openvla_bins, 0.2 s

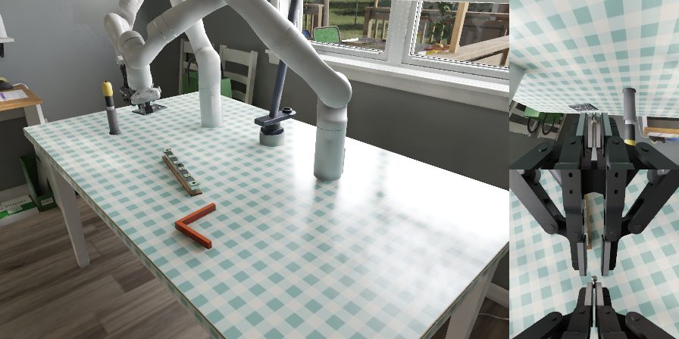R -414 -247 1414, 32 94 -8, -91 29 -29, 2. L -395 -234 1369, -19 34 92, -91 29 -29, 15. Camera 1339, -1 -90 -44

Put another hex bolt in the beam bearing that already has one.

128 128 128 128 128 128 0 127 129 131 130 127 127 45
